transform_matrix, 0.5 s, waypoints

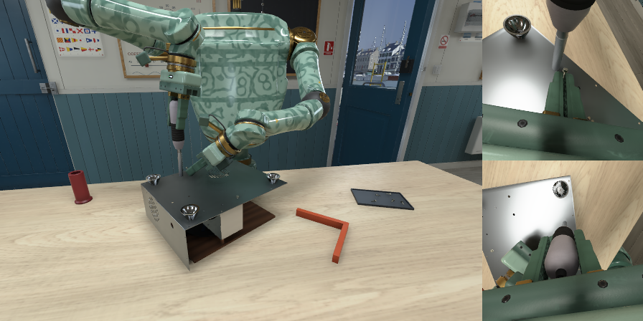R 401 -204 256, 6 -19 -98, -80 -60 7, 31. L 394 -177 122, -31 -73 -61, -92 40 -1, 2. Base. Camera 981 -120 364, -93 13 -35, 14 99 -1
right matrix: 0.598 -0.799 0.061 0.401 -0.779 -0.598 -0.190 -0.204 0.188 0.066 -0.980 0.256; gripper: 0.031
left matrix: -0.257 -0.916 -0.309 0.394 -0.558 0.402 -0.726 -0.177 0.789 -0.014 -0.614 0.122; gripper: 0.002
base: 0.000 0.000 0.000

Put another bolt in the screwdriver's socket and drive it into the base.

right matrix: 0.610 -0.792 0.018 0.408 -0.771 -0.599 -0.217 -0.201 0.182 0.119 -0.976 0.254; gripper: 0.021
left matrix: -0.258 -0.913 -0.316 0.392 -0.577 0.408 -0.708 -0.176 0.775 -0.001 -0.632 0.105; gripper: 0.000
